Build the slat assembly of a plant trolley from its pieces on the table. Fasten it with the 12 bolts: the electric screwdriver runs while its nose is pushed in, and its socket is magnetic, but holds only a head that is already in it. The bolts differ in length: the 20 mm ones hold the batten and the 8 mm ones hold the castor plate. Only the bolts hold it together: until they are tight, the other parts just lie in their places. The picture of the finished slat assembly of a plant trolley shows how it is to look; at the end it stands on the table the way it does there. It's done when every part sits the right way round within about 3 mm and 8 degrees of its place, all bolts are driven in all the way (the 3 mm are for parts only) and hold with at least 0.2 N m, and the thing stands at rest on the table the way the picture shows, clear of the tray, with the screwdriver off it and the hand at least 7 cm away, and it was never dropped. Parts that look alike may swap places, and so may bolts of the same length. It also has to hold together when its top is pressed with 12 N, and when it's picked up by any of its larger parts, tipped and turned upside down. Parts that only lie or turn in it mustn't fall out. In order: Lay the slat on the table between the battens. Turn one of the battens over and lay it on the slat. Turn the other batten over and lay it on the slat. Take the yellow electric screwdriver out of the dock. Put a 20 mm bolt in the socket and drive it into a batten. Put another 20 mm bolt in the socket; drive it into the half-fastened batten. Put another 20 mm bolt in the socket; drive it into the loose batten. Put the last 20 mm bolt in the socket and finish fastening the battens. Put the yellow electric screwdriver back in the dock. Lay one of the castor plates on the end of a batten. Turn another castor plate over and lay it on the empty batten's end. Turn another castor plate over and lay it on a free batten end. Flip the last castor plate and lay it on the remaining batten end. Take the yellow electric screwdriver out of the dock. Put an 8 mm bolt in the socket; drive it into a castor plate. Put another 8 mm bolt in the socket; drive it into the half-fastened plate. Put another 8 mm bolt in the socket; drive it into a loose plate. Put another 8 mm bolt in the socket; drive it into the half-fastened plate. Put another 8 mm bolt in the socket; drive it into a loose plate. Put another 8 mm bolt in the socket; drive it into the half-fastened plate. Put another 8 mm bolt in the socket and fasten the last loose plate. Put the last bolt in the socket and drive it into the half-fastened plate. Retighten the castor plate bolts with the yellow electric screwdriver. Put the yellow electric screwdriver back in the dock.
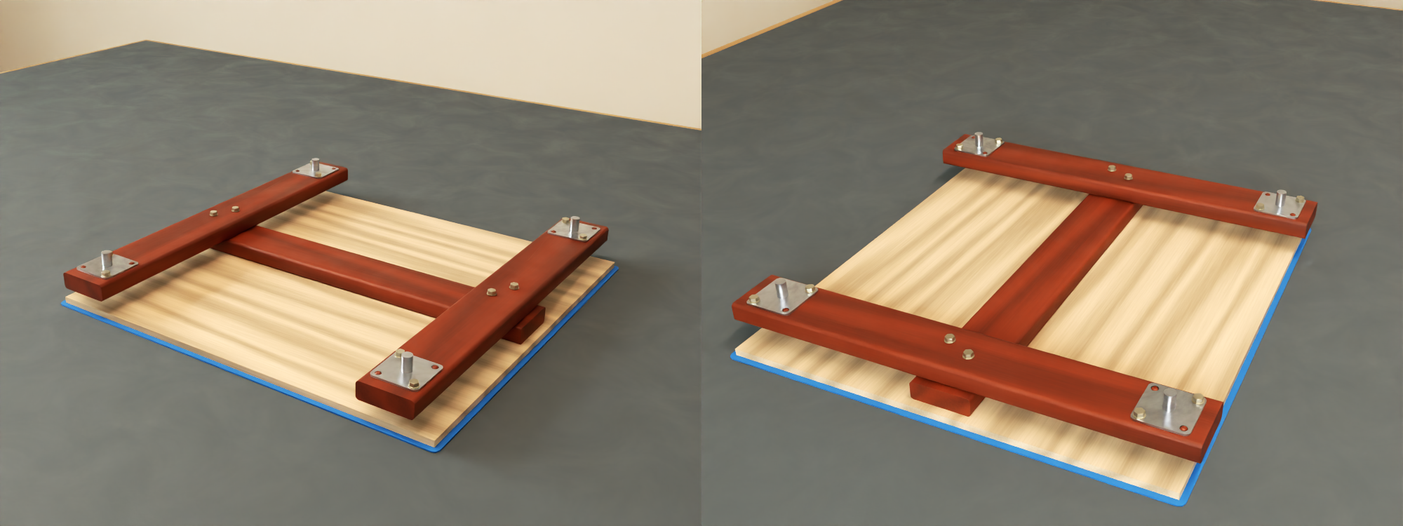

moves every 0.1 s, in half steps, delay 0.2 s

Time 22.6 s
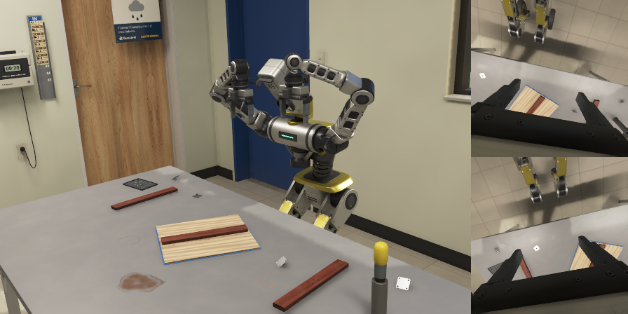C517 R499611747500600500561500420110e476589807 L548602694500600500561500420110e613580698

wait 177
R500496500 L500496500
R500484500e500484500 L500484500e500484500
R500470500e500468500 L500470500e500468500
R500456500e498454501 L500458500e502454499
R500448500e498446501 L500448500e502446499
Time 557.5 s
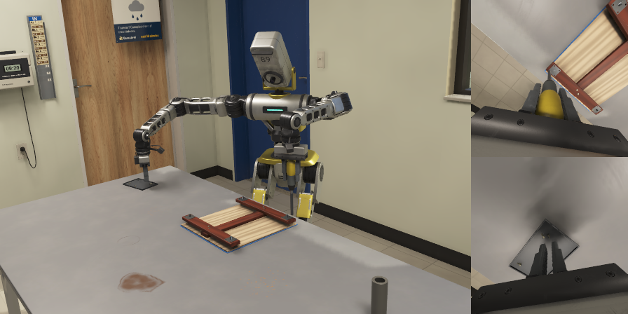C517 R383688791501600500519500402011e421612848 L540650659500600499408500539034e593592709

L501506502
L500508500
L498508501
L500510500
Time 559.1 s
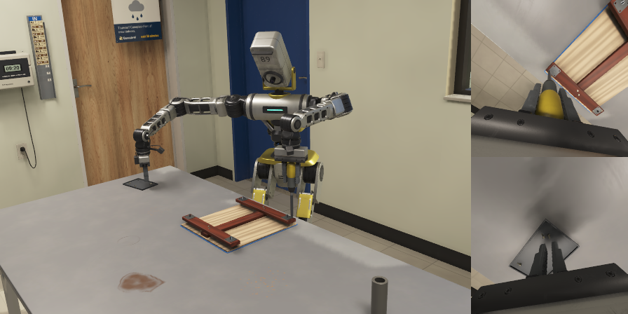C517 R383688791501600500519500402011e421612848 L540652660499600500408500539034e594593709

hold
hold
hold
hold
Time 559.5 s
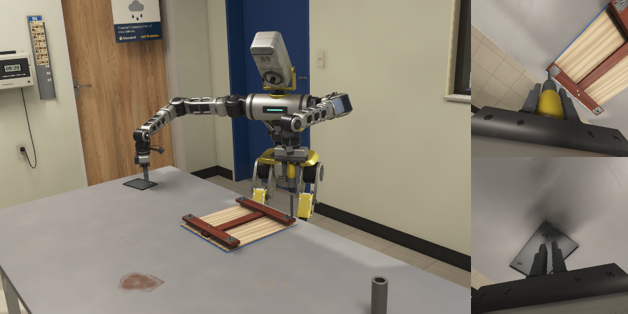C517 R383688791501600500519500402011e421612848 L540652659499600500408499538034e593593709

R500502497500498500500
R502510496498490501500
R501518494500486503500
R499520496501490502500 L500508500
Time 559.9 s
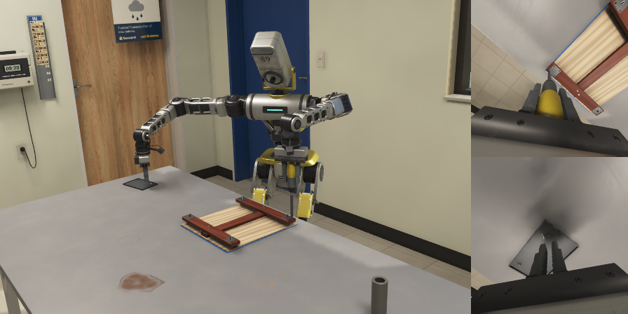C517 R383688790500600500521500402011e421612848 L540652659499600500408499538034e593593709

R500518497500494500500
R502514499
R503510500 L500508500
R504506499
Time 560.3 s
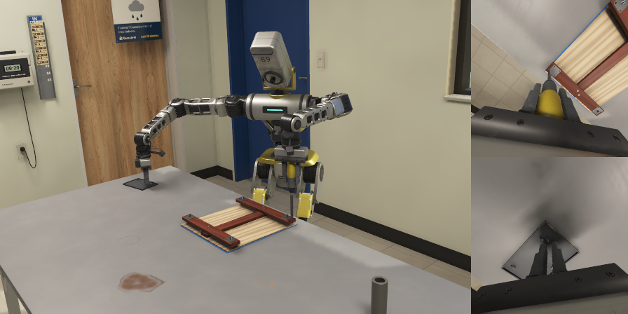C517 R384692790500600500527500404011e421613847 L540652659499600500408499539034e593593709

R506502501
hold
R503502500 L500508500
R502506499
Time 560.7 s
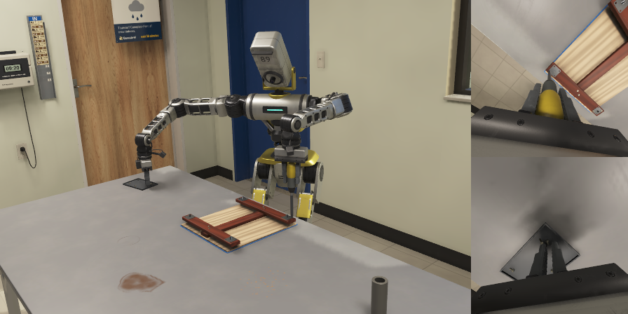C517 R384693790500600500527500404011e421613847 L540652659499600500408499538034e593593709

R500506500 L499508498
hold
hold
L500510500
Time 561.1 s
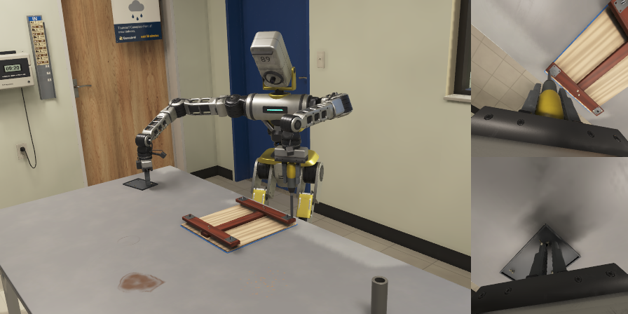C517 R385693790500600500527500404011e421613847 L540652659499600500408499538034e593593709

hold
hold
hold
hold
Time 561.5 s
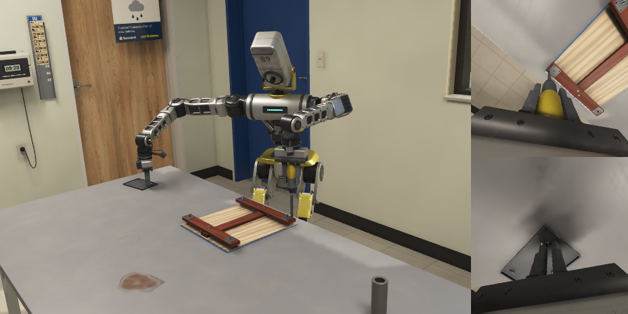C517 R385693790500600500527500404011e421613847 L540653659499600500408499538034e593594709

hold
hold
hold
hold
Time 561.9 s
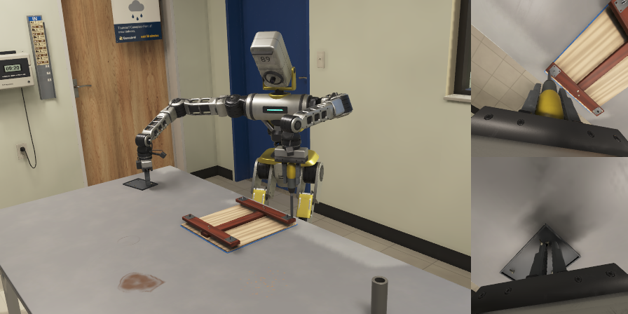C517 R385693790500600500527500404011e421613847 L540653659499600500408499538034e593594709

hold
R500502500500500500496
hold
hold
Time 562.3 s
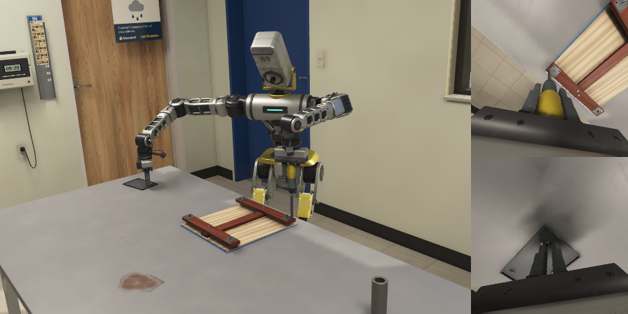C517 R385693790500600500527500404010e421613847 L540653659499600500408499538034e593594709

hold
R500502500500500500495 L500508500
hold
hold
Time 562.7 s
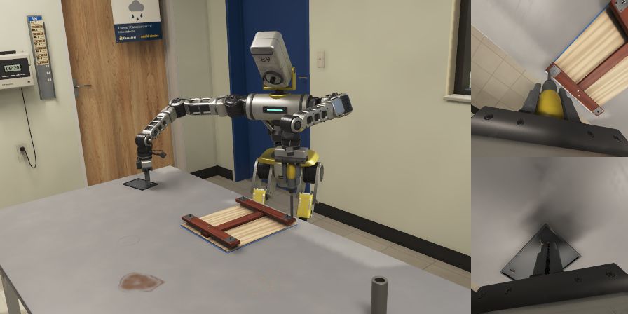C517 R385693790500600500527500404002e421613847 L540653659499600500408499539034e593594709

L499510498
hold
hold
hold
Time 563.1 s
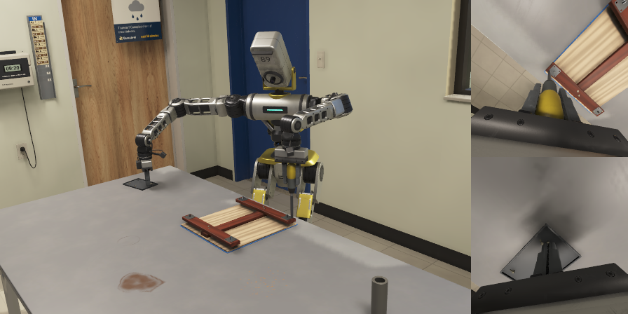C517 R385693790500600500527500404002e421613847 L540653659499600500408499538034e593594709

L500510500
hold
hold
hold
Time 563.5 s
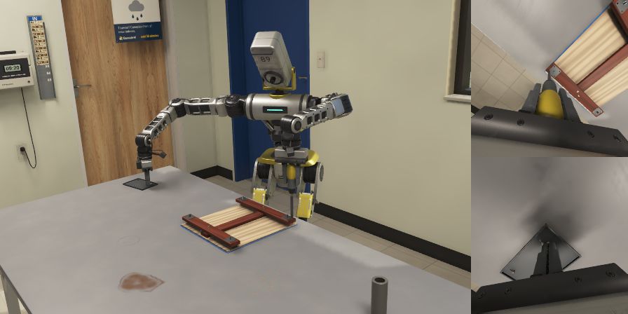C517 R385693790500600500527500404002e421613847 L540653659499600500407499537034e593594709

hold
hold
hold
hold
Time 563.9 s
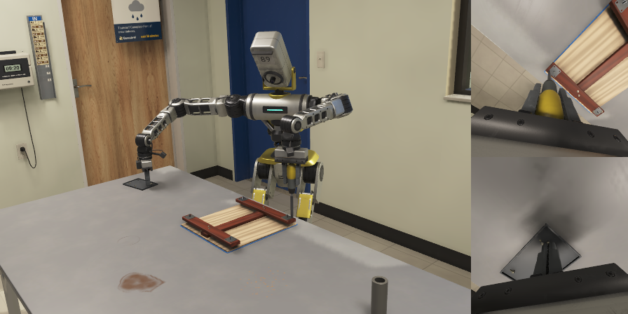C517 R385693790500600500527500404002e421613847 L540653659499600500408499538034e593594709

hold
hold
hold
hold
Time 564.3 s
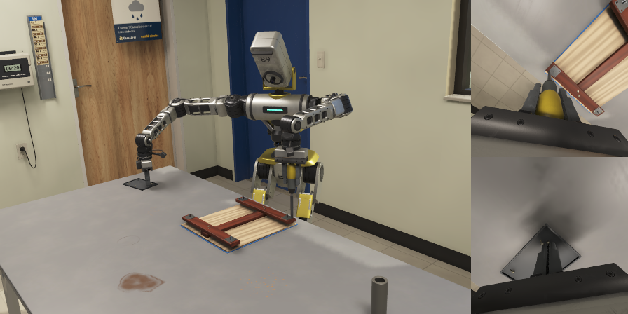C517 R385693790500600500527500404002e421613847 L540653659499600500408499538034e593594709

hold
hold
R500496497 L499506498
R502484499 L499498498
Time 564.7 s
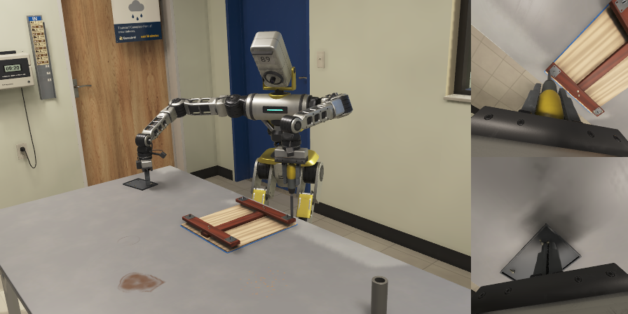C517 R385693790500600500527500404002e421613847 L540653659499600500408499538034e593594709

R506468495499500498500 L500492500
R517462490499502496500 L500490500
R537466476496506488500 L500482500
R561478461493510480500 L500472500
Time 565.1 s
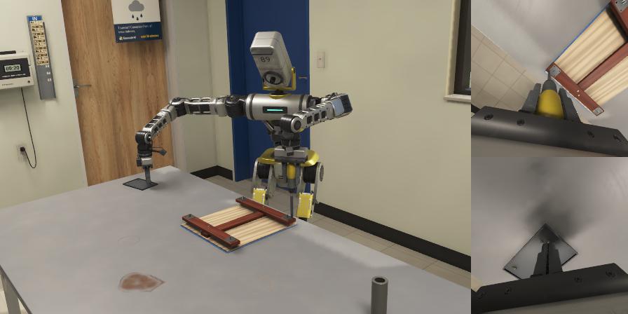C517 R386689790500600499527499404002e422612848 L540652659499600500408499539034e593594709

R580488450491512477500 L496466505
R591490441491514474500 L489458515
R595490441492514471500 L479452535
R595488441492514471500 L465456560
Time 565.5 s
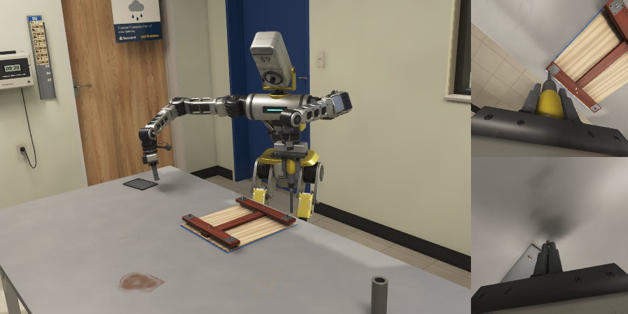C517 R399685781514599494519491402002e421612848 L540647660499600500408499539034e593591709

R592486440492514471500 L455464577
R591486441493514470500 L450468584
R591486441495514469500 L450468584
R592484443495512469500 L448468582
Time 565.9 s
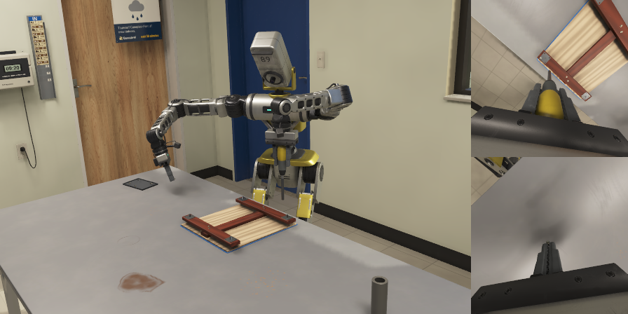C517 R420682768533593486506483402002e420614844 L532638673499600499408500539034e594585711

R593484445493512470500 L448470582e476468515
R592484443495512469500 L451470582
R590484440495512469500e495512462 L451470582
R589486438498512470500 L447470580
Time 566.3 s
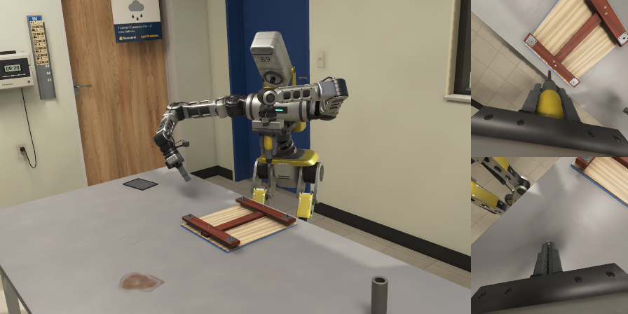C517 R439679756551583479493480402002e419617838 L521632691499600500408500539034e591579713

R588486441498512470500 L449472579
R591486441498510470500 L452474577
R592484440498510470500 L464488563
R592482443499510468500 L480506537
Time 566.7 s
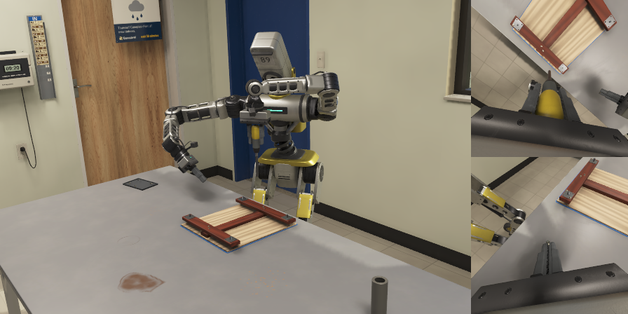C517 R458676743566570472480481404002e418621829 L510626708499600500408500539034e583574717

R590484447499510468500 L492516513
R590486447499508468500 L498512501
R589486445499506468500
R587486446499506468500
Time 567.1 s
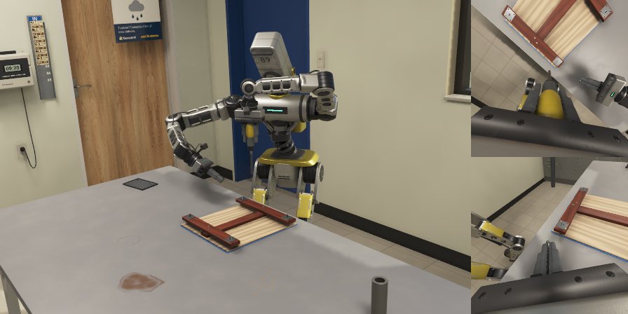C517 R476672732577555468471486405002e420627819 L506627715499600500408499539034e579573719

R584484446500508470500e524538445
R582482446500506470500
R570482454501504474500
R549488469501502482500
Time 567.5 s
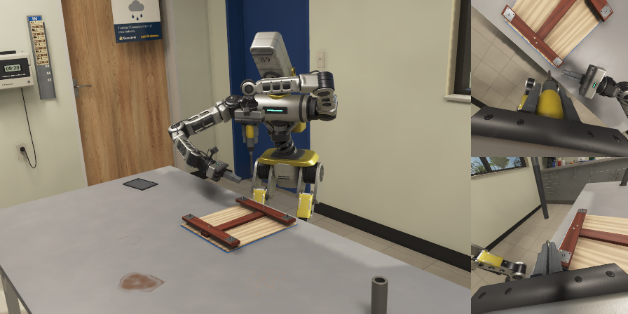C517 R494669720586536464464494407002e424636807 L506628715499600500408499539034e579573719

R526494481500502490500
R511498492
hold
hold
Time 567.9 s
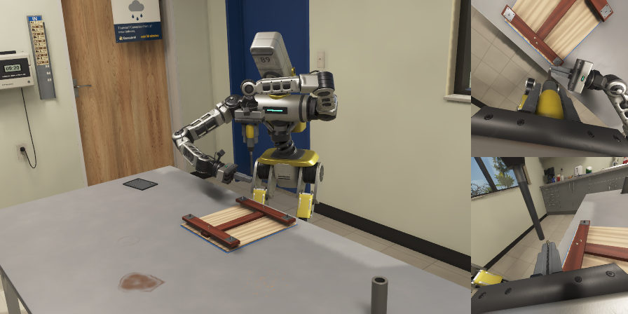C517 R506667713590523463462500408002e429642799 L506628715499600500408499539034e579573719

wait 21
L499502496
L498506487
L499508486
L500506493
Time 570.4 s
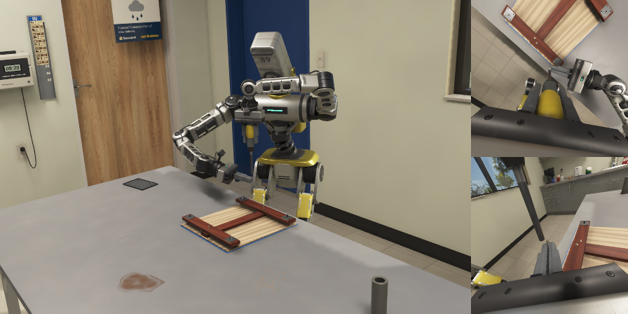C517 R506667713590524463462500408002e429642799 L506628714499600500408499539034e579573719

R500498500 L499504498
L500504500
L500506500
L501508502
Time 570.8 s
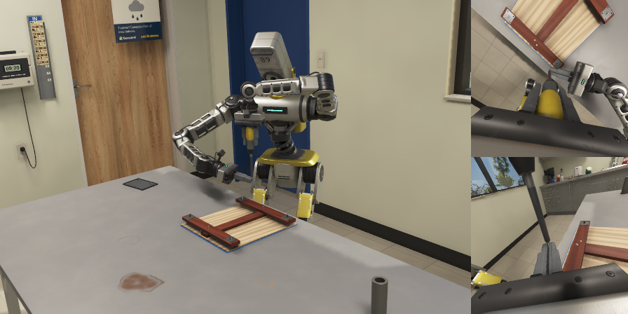C517 R506667713590524463462500408002e429642799 L506629713499600500408499539034e579574718

L501508502
hold
L500508500
hold
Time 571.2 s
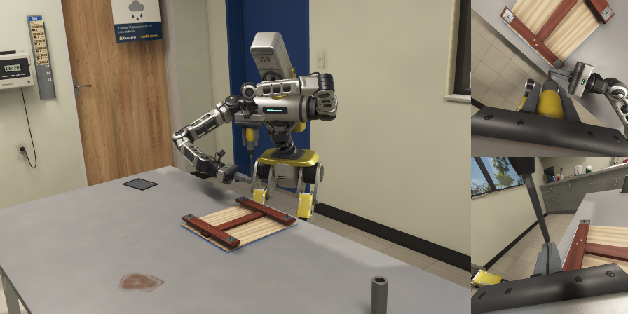C517 R506667713590524463462500408002e429642799 L506630713499600500408499539034e579575718

L500508500
L501508502
hold
hold
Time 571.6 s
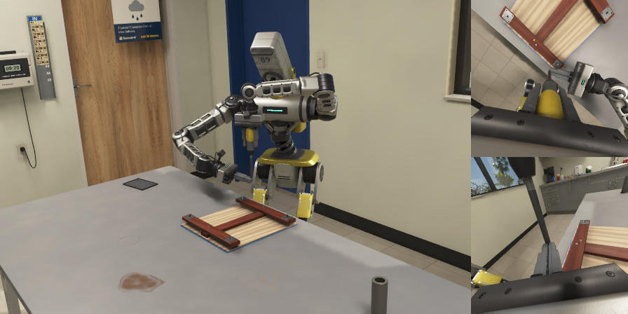C517 R506667713590524463462500408001e429642799 L506631713499600500408499539034e579575718

L500504500
hold
hold
hold
